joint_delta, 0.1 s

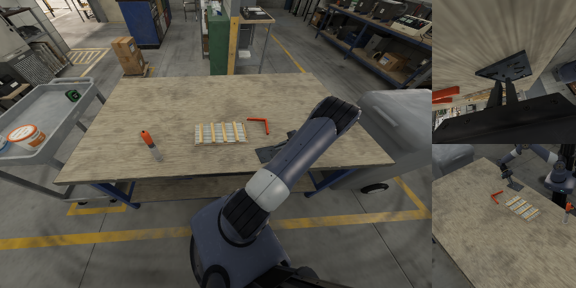R joints 74 64 64 31 93 32, 292 -387 34, 34 69 -64, -90 44 0, 10. Torso joints 430. Base. Camera 8 120 688, 55 -25 -80, -42 -91 0

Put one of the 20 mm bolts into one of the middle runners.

R489498523504480494500 B500500500
